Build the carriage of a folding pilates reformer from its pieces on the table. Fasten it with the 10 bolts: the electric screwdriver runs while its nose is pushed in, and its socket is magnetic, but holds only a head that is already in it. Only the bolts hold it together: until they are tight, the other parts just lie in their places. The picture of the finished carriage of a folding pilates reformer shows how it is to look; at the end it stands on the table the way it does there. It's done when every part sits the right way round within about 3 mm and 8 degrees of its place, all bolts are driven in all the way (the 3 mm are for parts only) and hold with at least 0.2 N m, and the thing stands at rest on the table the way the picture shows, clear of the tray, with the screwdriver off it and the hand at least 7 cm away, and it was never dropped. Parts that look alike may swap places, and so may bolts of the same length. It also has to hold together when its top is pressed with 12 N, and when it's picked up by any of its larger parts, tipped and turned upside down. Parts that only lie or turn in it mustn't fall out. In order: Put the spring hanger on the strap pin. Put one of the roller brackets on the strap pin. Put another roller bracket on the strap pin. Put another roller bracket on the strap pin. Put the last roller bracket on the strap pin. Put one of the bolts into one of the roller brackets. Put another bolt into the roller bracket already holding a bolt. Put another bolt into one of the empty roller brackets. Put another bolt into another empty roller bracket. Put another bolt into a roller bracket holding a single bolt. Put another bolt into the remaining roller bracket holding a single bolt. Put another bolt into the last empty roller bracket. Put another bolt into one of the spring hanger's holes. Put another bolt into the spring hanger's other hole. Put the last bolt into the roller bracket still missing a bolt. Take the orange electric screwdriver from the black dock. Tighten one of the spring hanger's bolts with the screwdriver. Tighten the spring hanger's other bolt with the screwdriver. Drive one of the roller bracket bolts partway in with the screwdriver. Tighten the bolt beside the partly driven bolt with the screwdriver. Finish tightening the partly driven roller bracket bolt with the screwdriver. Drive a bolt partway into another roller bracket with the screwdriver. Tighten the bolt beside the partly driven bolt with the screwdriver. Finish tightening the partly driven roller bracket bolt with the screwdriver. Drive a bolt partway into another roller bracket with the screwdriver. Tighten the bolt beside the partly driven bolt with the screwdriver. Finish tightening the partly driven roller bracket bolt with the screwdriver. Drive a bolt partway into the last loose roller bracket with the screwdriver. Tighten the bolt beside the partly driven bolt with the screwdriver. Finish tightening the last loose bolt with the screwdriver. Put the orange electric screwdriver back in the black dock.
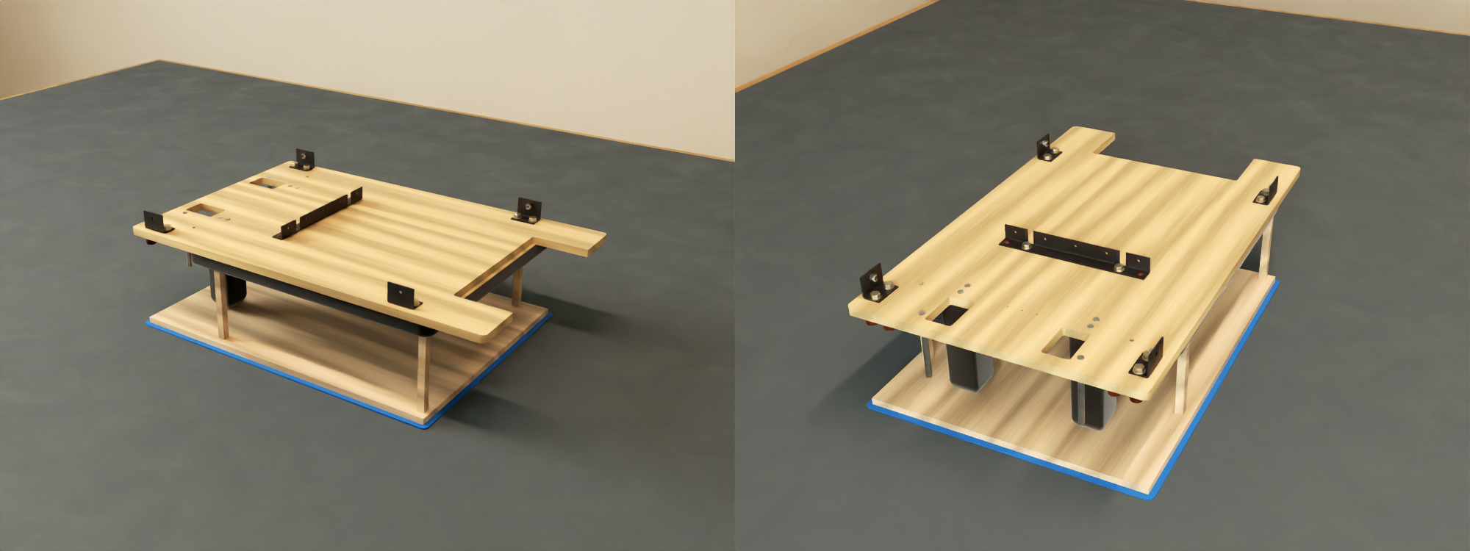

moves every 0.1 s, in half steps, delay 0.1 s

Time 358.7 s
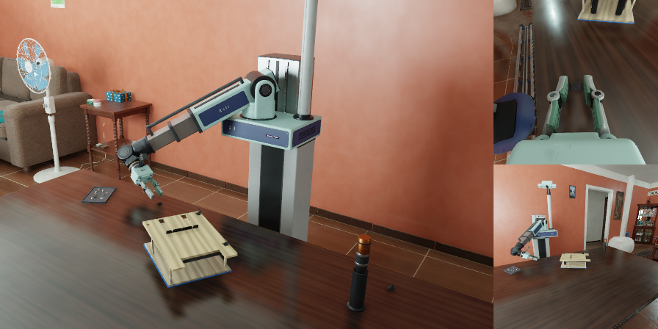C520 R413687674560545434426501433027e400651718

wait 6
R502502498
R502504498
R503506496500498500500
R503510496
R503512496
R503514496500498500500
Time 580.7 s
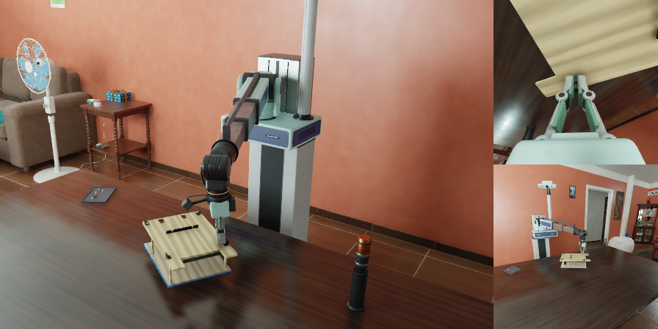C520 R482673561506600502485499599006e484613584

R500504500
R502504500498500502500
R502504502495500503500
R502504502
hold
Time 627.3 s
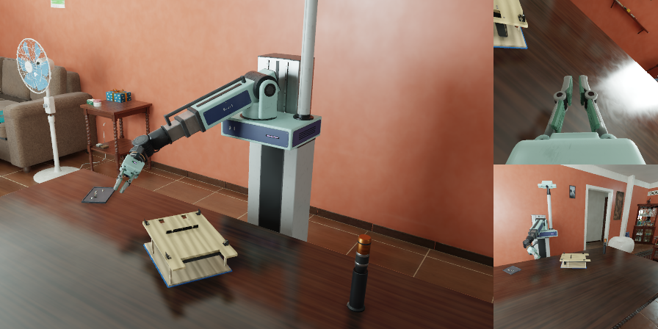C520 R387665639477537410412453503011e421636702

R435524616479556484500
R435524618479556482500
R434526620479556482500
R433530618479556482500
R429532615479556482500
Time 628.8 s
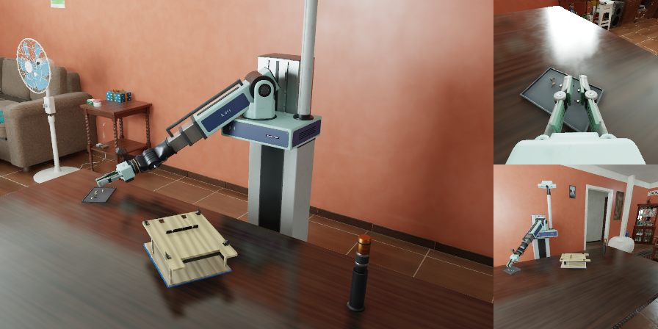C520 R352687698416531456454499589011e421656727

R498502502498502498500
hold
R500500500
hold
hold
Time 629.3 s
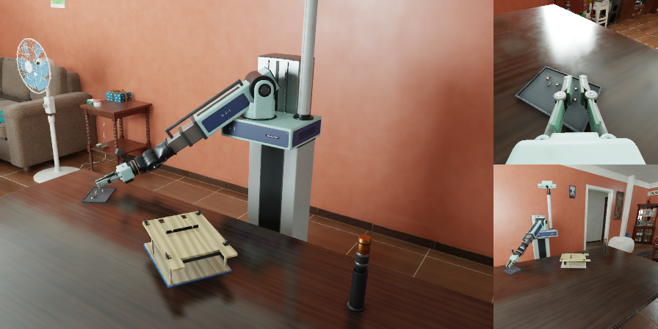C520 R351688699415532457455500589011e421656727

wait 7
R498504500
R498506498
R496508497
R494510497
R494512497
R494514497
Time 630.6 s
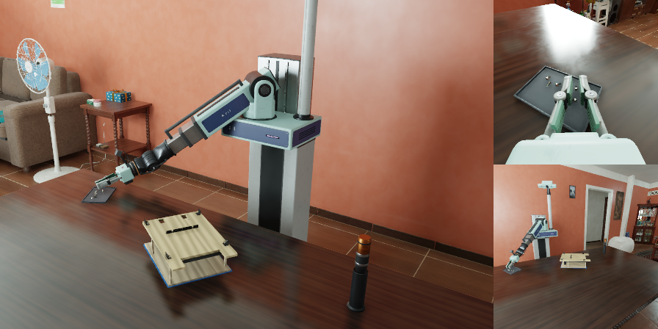C520 R351689698415532457455500589011e420658727

R494512497502500500500
R494512497
R494512497
R496512497
R498510500
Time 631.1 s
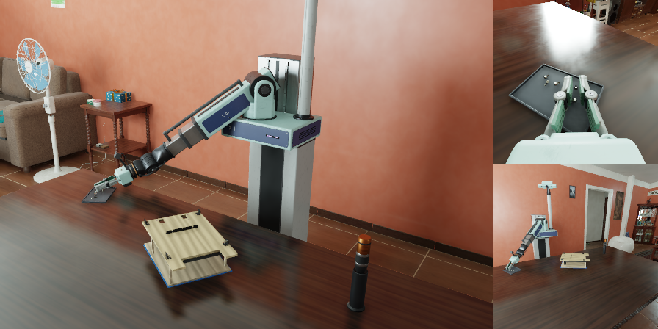C520 R350692698415532458455499589011e419660726

R500508500
R500506500
R500506500
R500506500
R500506500
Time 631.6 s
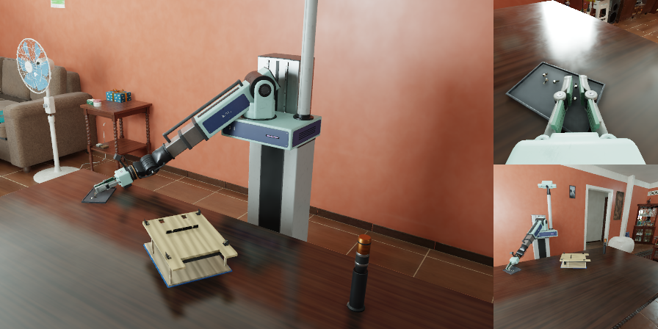C520 R350693698415532458455500589011e418661726

R500500500
hold
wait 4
R500500500500500500489
hold
hold
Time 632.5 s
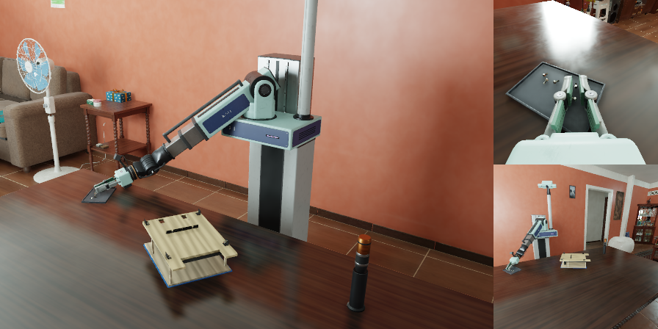C520 R350693698415532458455500589008e418661726

hold
hold
hold
hold
hold
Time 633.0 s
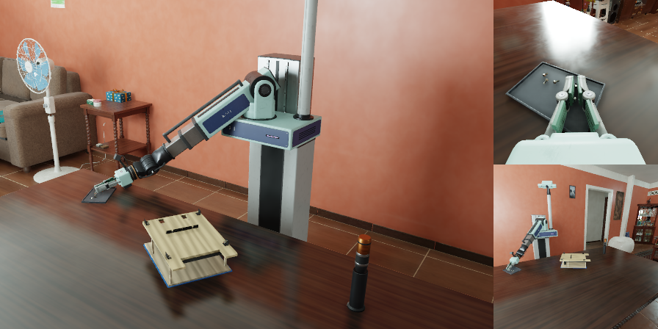C520 R350693698415532458455500589006e418661726

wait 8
R500496500
R500492498502498500500
R506484491505494505500
R512476480511486508500
R526468460517474516500
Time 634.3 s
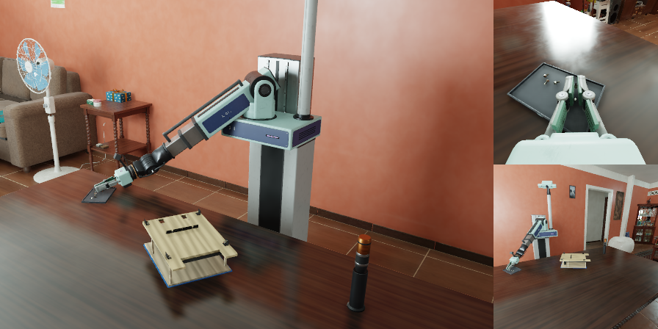C520 R350691697416532457454498589005e419660726

R538464440525464521500
R552464420530454526500
R561464406533446529500
R567464395535440529500
R568464391533438531500
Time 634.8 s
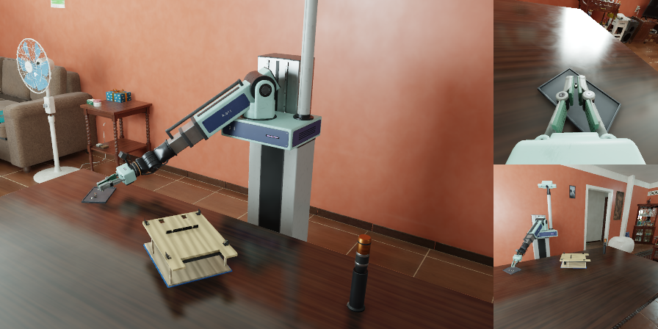C520 R359684683425528440434474570005e422655722

R567468393531440528500
R565472394529442528500
R567472393529442530500
R572472389529440532500
R575474386529438532500
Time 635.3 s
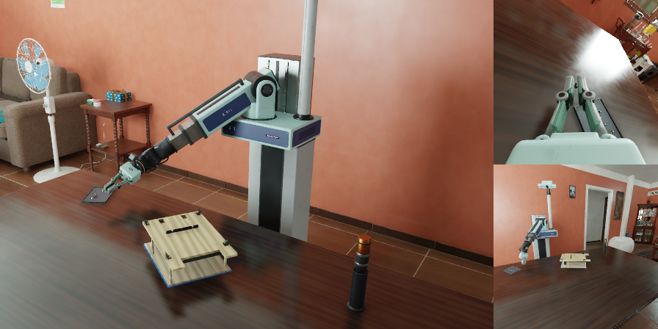C520 R371678664445530422421449536005e423650716

R573476386529436532500
R571478383529436532500
R569478383528436534500
R569478383528436536500
R569476383528436536500
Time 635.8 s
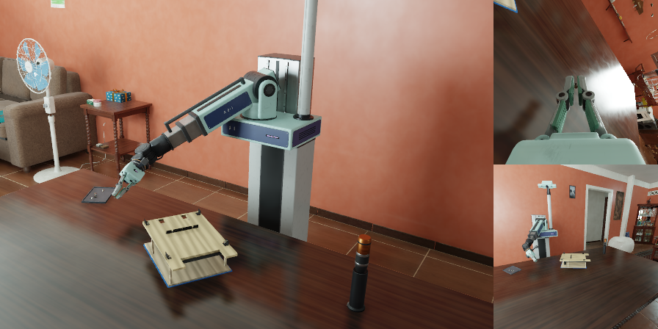C520 R386674641474537411430429490005e421642702

R569476383528434536500
R567474380530434536500
R569476381529434538500
R571476381529436538500
R574476380527438538500
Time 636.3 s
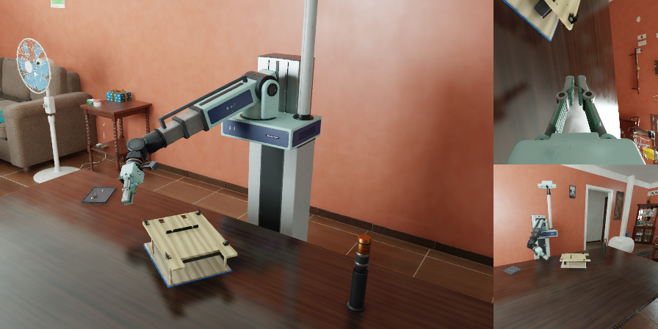C520 R402668615505554416468421447005e418630675

R572476379528438536500
R572478377528438536500
R570478379530440536500
R569480383530442536500
R566480386528446536500
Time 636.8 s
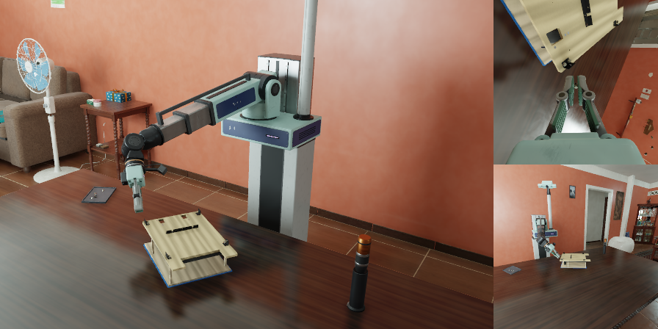C520 R417664591521573435515432429005e422617643

R566482388530448536500
R566484386530448536500
R569488385532448537500
R571494383533448539500
R573498386535450539500
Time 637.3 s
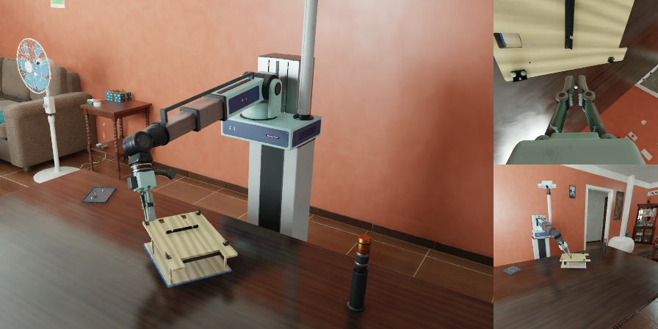C520 R431661569520589460557456430005e433607609

R572502389537452540500
R564508398536458537500
R556512411534464535500
R543516433529472528500
R531514455523480521500
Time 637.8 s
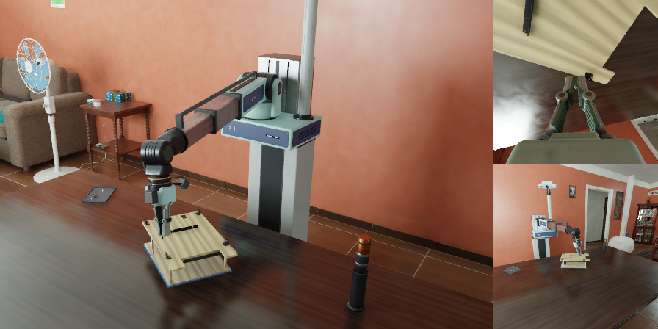C520 R444663548503599487583490445005e452605577

R517510475514488513500
hold
hold
hold
hold
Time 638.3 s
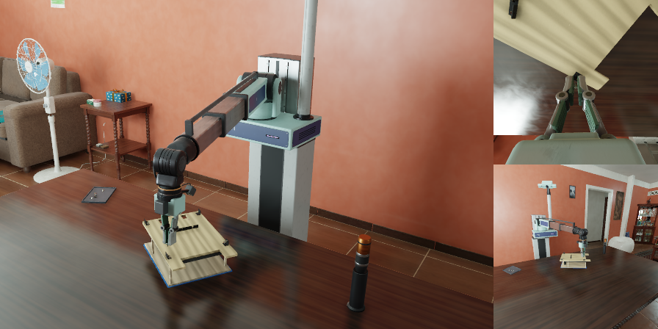C520 R447664544496600495587501451005e456606570

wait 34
R500504500
R502514500498504500500
R504528501498508502500
R504534503498508502500
R504534503498508502500
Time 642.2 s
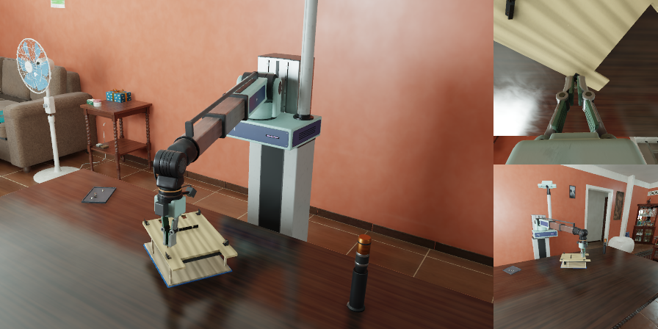C520 R447667544496600494586501449005e457609571

R500526500
R500520500
hold
hold
hold
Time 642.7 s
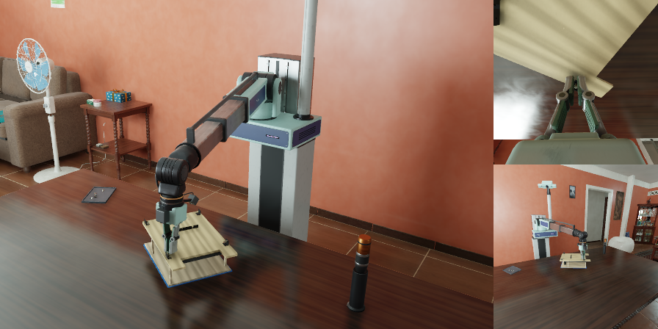C520 R448672544495600493585501447005e457612571

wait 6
R498502500502500498500
R498504500
hold
R500504500
R500504500
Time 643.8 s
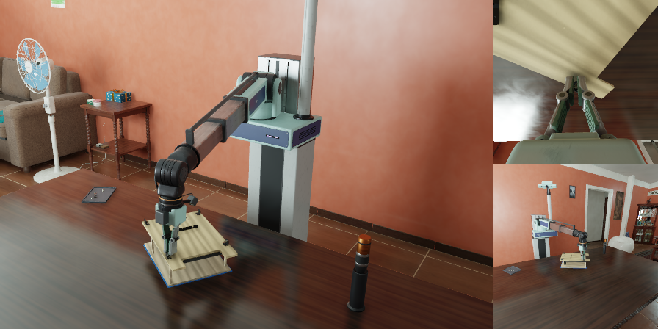C520 R447672544496600494585501447005e457612571

R500504500
R500504500
R500504500
R502504500498500502500
R502506500497500504500
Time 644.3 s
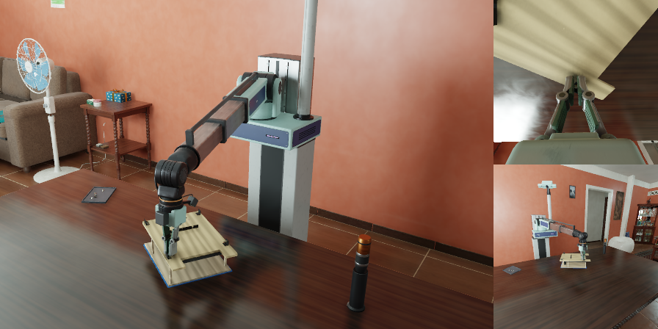C520 R447673544495600494585501447005e457613571

hold
R500504500
R500504500500500498500
R500504500501500496500
hold
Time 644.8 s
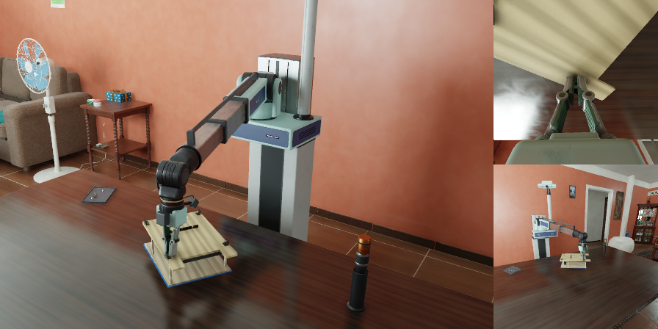C520 R448673544494600493585501447005e458614572

hold
hold
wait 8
R500502500502500498514
R500502500502500498505
hold
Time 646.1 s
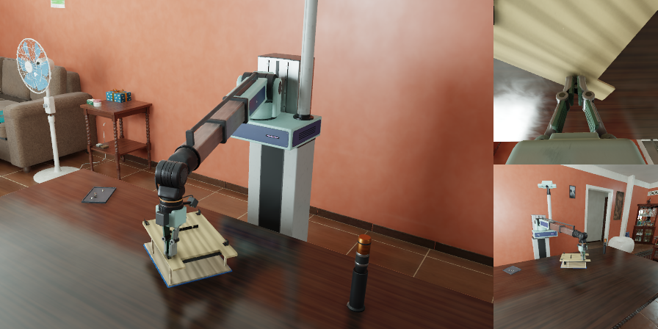C520 R447673544496600493585500447008e457614571

hold
hold
R500498500
R500492500
R500480500
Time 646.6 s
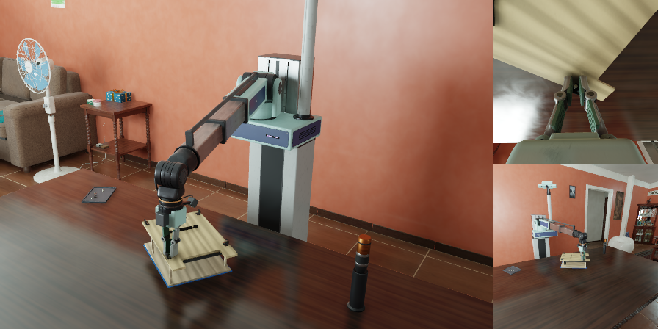C520 R448673544496600494585500447011e457613571

R500464500
R500446500
R500436500
R500442500
R500458500
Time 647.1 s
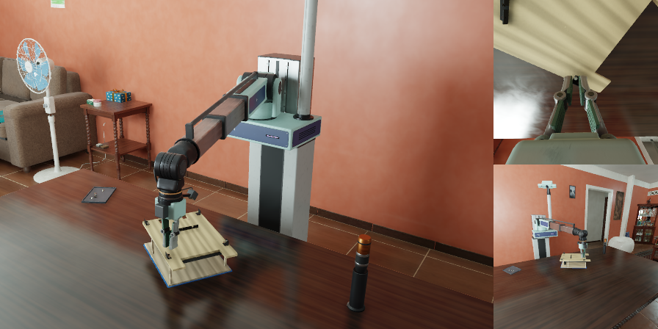C520 R447665544496600494585500447011e457605571

R500476500
hold
hold
hold
hold
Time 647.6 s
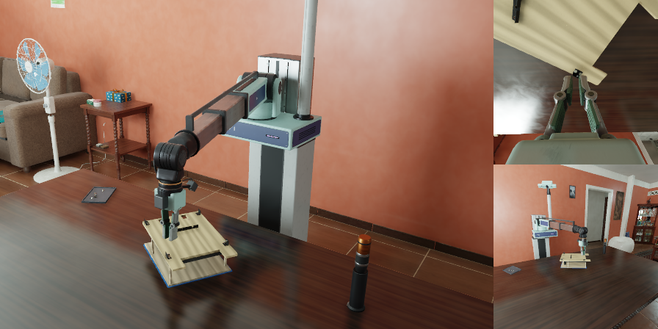C520 R447660544496600494585500447011e457602571

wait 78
R500500502
R497498507496504501500
R491496517494512501500
R479494535488522498500
R467494555482534497500
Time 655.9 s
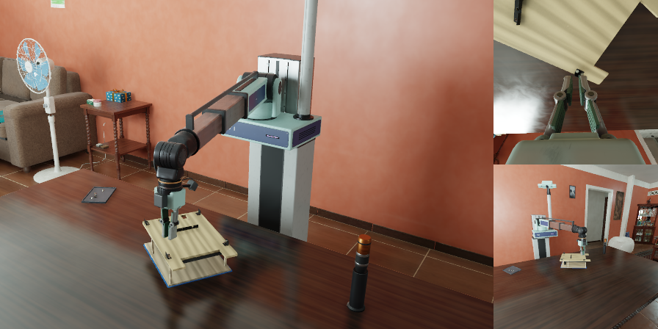C520 R446660546495600491582499442011e456602575

R457496577478544496500
R447498596475550493500
R441502607473552491500
R436504614473554491504
R435510618474554489500
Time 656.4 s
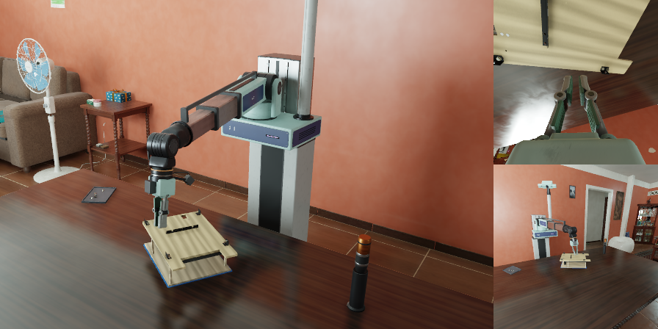C520 R435660564495597476558483420011e448603601

R434514620474552487500
R434514622472552485496
R434514622473550483500
R434514624473550481500
R432516623473548481500
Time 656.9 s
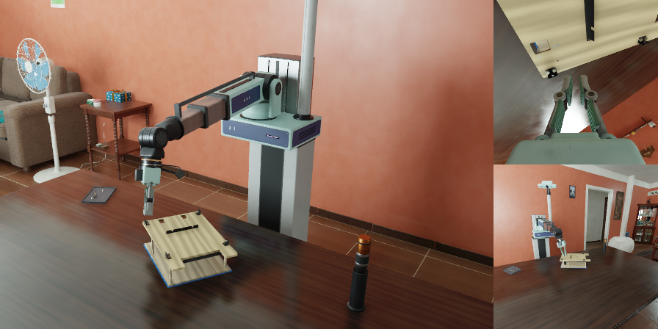C520 R422662588495592460524463410012e438608632

R430516621474548479500
R431516619474548479500
R430518621474546477500
R430518623472546474500
R427520629471546470500
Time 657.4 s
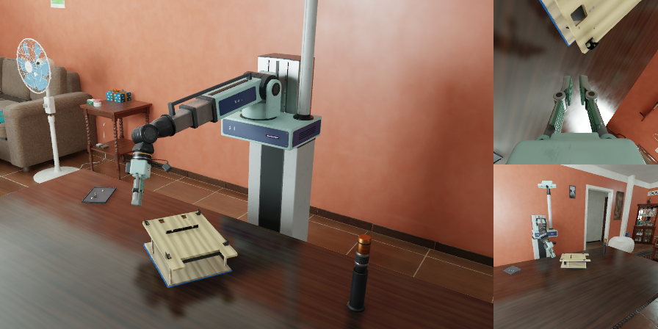C520 R407666612494584446488446417012e428614661

R424520634469546468500
R424522632472544466500
R425520628472542466500
R428522623472540466500
R428522621472540466500
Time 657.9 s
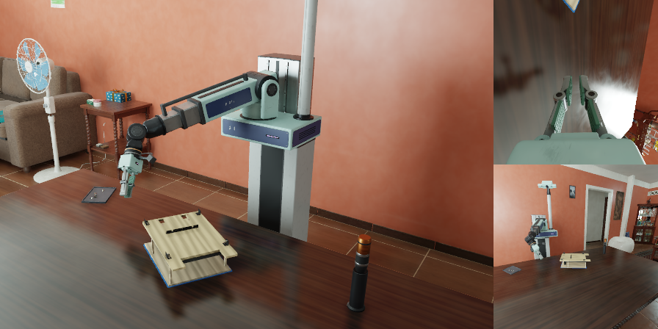C520 R393669635494574433454438436012e418621684

R428524621472538464500
R430526623473536462500
R430528623473534460500
R432528621473532460500
R433528620473532458500
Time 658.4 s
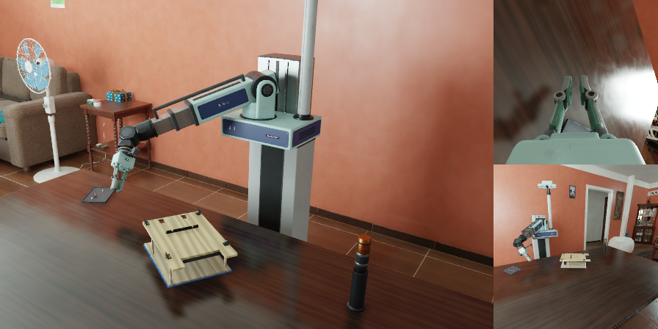C520 R377675662493561421423446466012e404633715

R431528617472530456500
R431530617472528456500
R431530615472526456500
R433534616472526454500
R438536612471524452500
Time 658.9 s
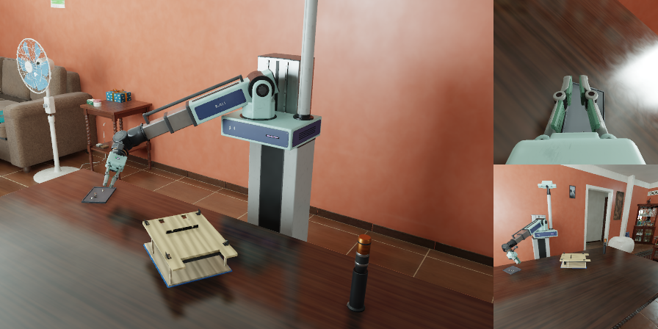C520 R363681685493546412405469491012e390646738

R444536601472522454500
R453534587474518456500
R466526563480514466500
R478520541486510475500
R488512522
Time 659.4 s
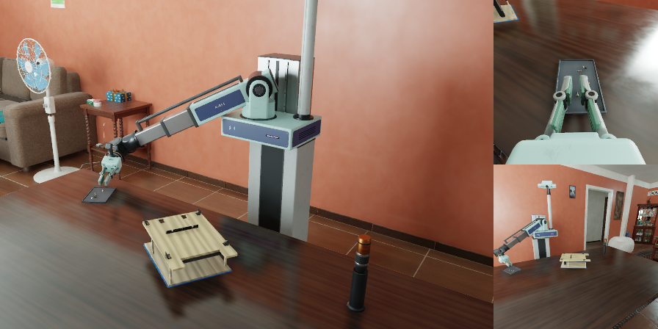C520 R354687701493533406400497506012e381658754

R494506509495502493500
hold
hold
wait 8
R500502500
R500504498
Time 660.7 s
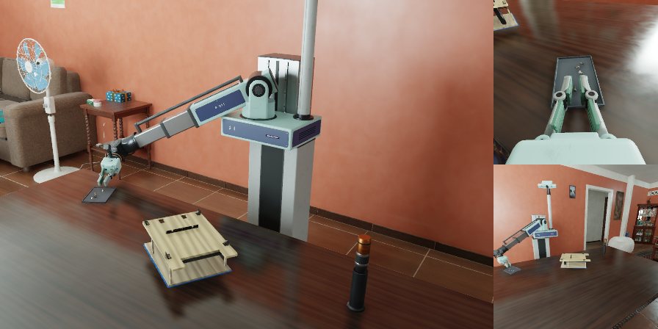C520 R353688702493531405400500507012e380659756

R500506498
R501510496
R501512494502498500500
R503512494
R503512494
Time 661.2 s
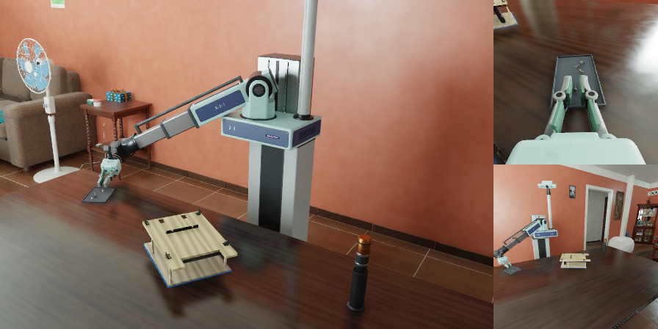C520 R353689702494532405400500506012e380661755

R503512494500498498500
R501512494
R501512496
R500510498
R500508498
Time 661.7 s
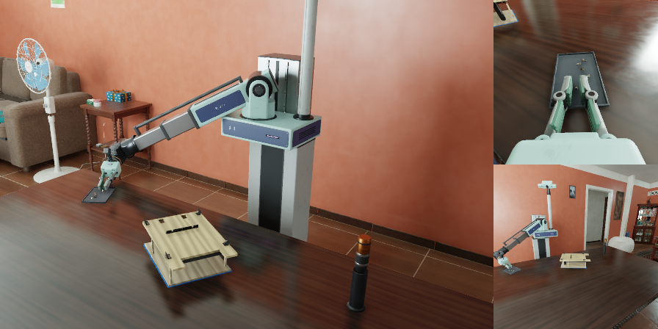C520 R354692701495532405400500505012e379663754

R500508500
R500508500
hold
R500506500
R500500500
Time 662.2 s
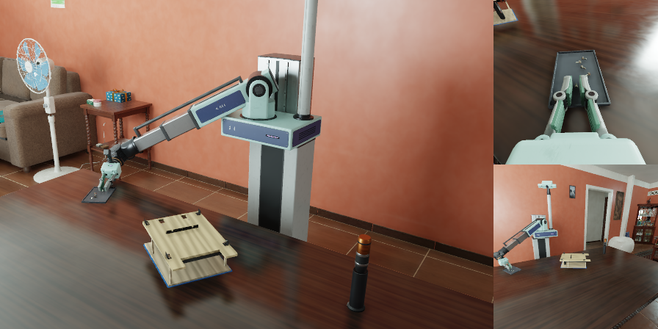C520 R354693701495532405400500505012e379664754

hold
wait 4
R500500500500500500488
hold
hold
hold
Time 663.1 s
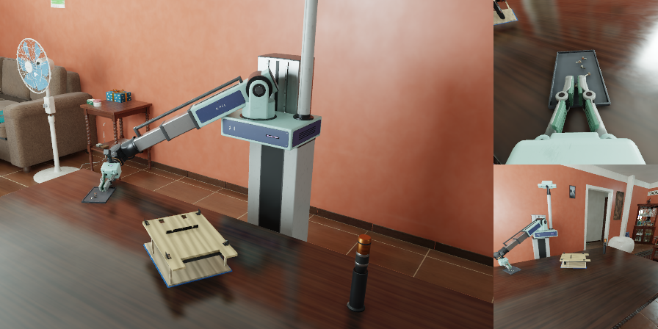C520 R354693701495532405400500505006e379664754

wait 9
R500498500
R500494500
R505488497503498507500
R510480492505494517500
R518476481510488530500
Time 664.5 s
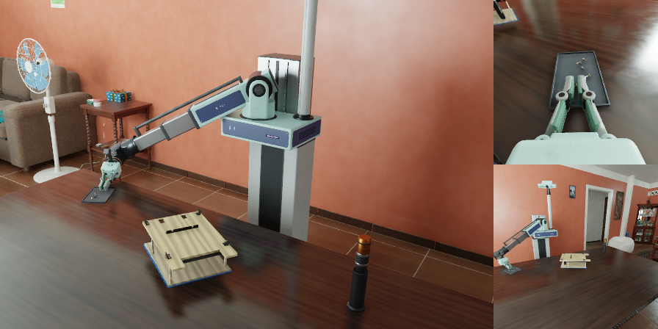C520 R354692700495533406400499505006e379663754

R528474471514482543500
R539472456518476556500
R549472444522470567500
R557470436523466574500
R562472430524464578500
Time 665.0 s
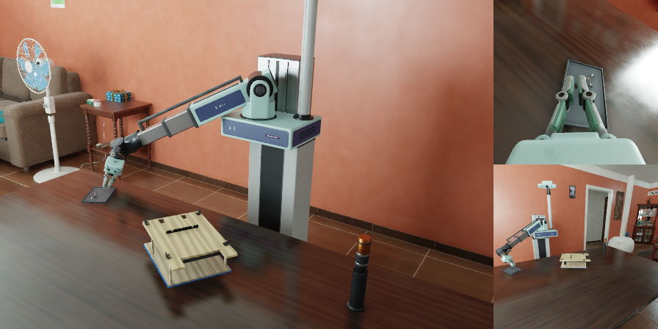C520 R361686693496541409407465488006e385654747

R567474427524460578500
R567476425524458576500
R568478423524454576500
R568480421525452574500
R568480421525452574500
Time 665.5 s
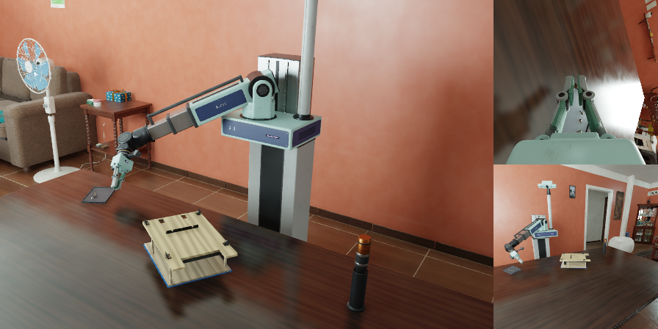C520 R376681677496554416450426455006e401641729

R568482421523450570500
R568482421524448568500
R572482420524446568500
R575480418524442568500
R579478417524438568500
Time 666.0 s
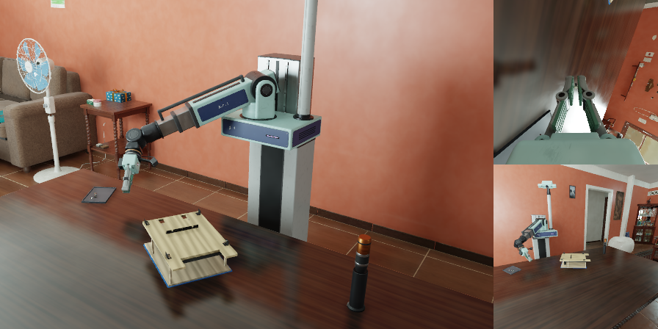C520 R390678661496565424509425435006e414632712

R577480417524436566500
R577486415522434565500
R577486415523432563500
R578484413523430561500
R578480411523428559500
